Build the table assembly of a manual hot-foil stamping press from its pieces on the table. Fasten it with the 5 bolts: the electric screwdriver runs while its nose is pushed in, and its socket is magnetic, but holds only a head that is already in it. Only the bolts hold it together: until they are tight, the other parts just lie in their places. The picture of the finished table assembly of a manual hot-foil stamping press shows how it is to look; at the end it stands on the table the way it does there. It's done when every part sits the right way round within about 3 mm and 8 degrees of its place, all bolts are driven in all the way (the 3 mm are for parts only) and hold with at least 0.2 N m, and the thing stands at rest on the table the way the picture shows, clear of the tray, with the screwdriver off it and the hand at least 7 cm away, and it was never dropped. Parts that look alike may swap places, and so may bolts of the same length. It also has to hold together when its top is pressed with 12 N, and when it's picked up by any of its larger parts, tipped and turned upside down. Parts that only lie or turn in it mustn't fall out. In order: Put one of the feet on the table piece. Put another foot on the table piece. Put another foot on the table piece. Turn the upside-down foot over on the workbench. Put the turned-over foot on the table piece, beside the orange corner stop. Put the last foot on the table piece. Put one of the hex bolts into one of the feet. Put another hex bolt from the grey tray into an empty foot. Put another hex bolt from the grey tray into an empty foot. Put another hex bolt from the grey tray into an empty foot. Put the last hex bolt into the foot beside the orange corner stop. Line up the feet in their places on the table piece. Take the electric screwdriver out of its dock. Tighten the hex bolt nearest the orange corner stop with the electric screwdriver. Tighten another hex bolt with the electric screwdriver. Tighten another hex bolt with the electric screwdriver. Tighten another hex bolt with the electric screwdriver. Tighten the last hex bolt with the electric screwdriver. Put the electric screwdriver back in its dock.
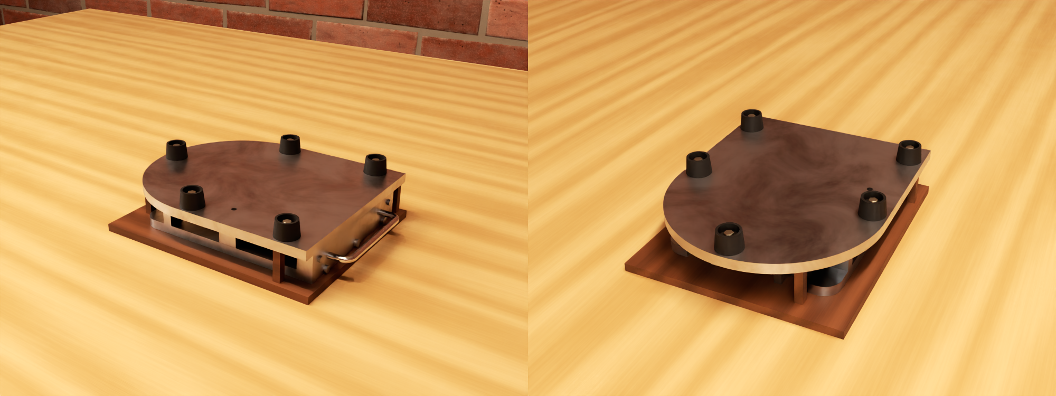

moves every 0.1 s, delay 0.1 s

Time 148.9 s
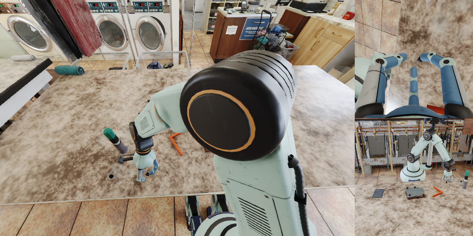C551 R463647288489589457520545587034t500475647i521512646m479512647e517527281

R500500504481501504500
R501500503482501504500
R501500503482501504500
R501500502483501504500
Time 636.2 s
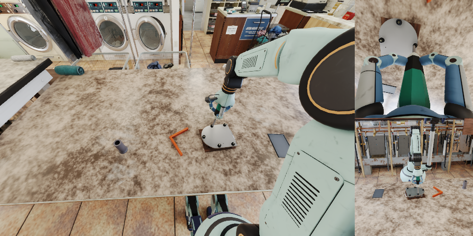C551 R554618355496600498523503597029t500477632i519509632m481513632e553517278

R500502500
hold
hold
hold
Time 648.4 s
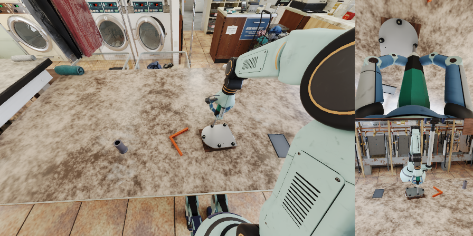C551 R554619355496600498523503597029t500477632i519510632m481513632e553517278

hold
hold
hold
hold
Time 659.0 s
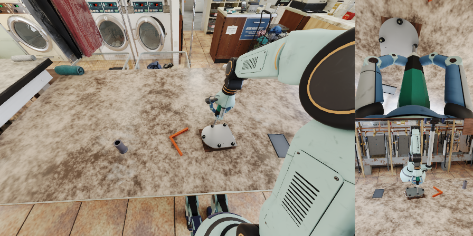C551 R554619354496600498523503597029t500477632i519510632m480512632e553517278

hold
R500504499
hold
R500503499
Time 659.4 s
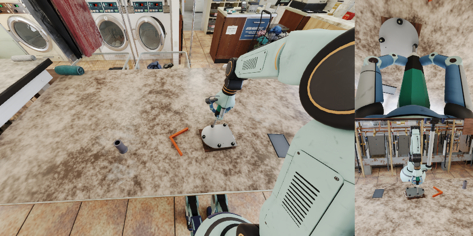C551 R554619354496600498523503597029t500477632i519510632m480512632e553517278

hold
R501503500
R501503501
hold
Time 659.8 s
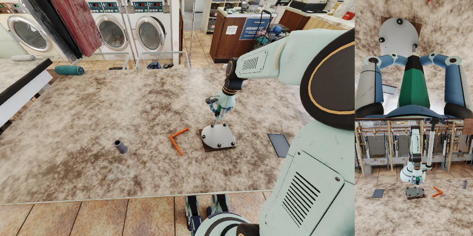C551 R554619354496600498523503597029t500477632i519510632m481512632e553517278

R499503500
hold
hold
hold
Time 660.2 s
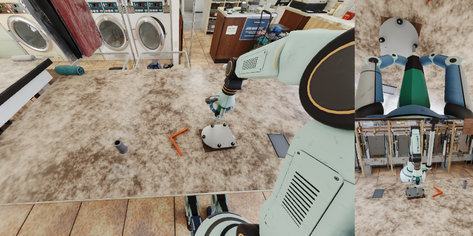C551 R554619354496600498523503597029t500477632i519510632m480512632e553517278

hold
hold
hold
R500505500i474486479
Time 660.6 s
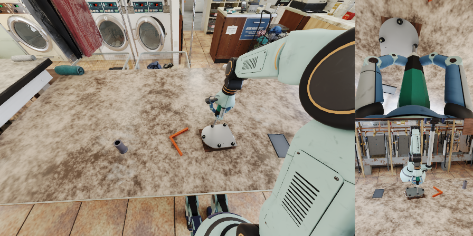C551 R554619354496600498523503597029t500477632i519510632m480512632e553517278

R500507500
R501509500
R501512500
R500514500t500518488i474487479
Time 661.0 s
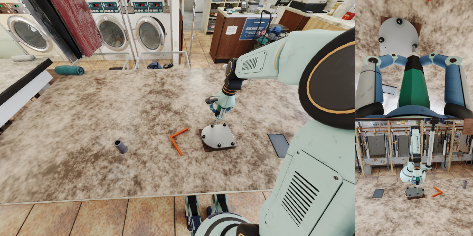C551 R554620355496600498523503597029t500477632i519509632m481512631e553517279

R500517500
hold
R499517500
hold
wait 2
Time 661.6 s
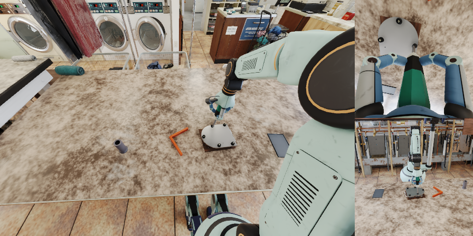C551 R554620355496600499523502597029t500477631i519509631m480512631e553517279

hold
hold
hold
hold
hold
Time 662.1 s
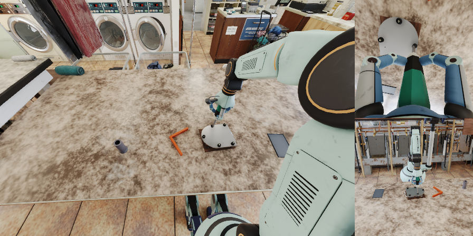C551 R554620355496600499523502597029t500477631i519509631m480512631e553517279

hold
hold
hold
hold
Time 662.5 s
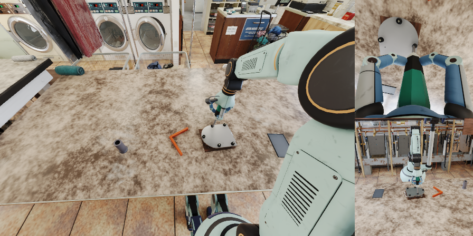C551 R554620355496600499523502597029t500477631i519509631m480512631e553517279

hold
hold
hold
hold
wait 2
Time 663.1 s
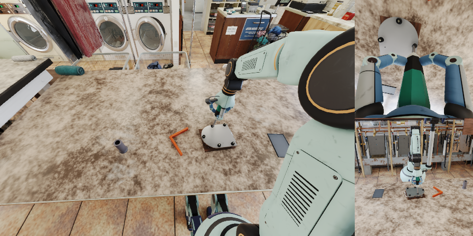C551 R554620355496600499523502597029t500477631i519509631m480512631e553517279

hold
hold
hold
hold
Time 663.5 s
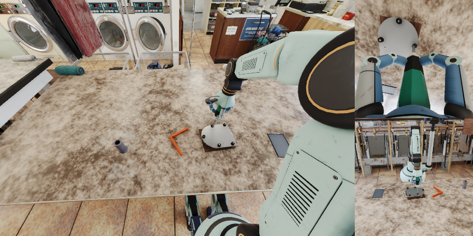C551 R554620355496600499523502597029t500477631i519509631m480512631e553517279

hold
hold
hold
hold
